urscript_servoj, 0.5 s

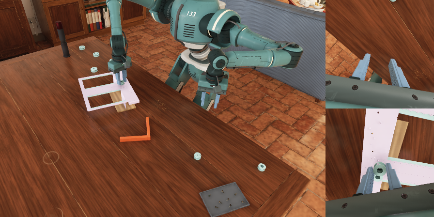R joints 117 8 -135 90 -57 54 -36, 474 -54 867, 0 0 -100, 99 10 0, 27. L joints 67 91 -64 122 -88 93 66, 332 399 924, 0 -1 -100, 57 -82 0, 43. Torso joints 340. Base. Camera 1012 867 1554, -51 -57 -64, -76 65 2
servoj([2.0373, 0.1474, -2.3551, 1.5684, -0.9919, 0.9472, -0.6337]) # right
rq_move(192) # right
servoj([1.1703, 1.5880, -1.1122, 2.1358, -1.5326, 1.6209, 1.1583]) # left
rq_move(156) # left
set_torso([0.340])
set_base([0.000, 0.000, 0.0000])

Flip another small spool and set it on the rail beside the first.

servoj([1.9659, 0.1757, -2.3032, 1.5632, -1.0908, 0.9702, -0.5850]) # right
rq_move(200) # right
servoj([1.1722, 1.5867, -1.1101, 2.1349, -1.5306, 1.6254, 1.1589]) # left
set_torso([0.339])
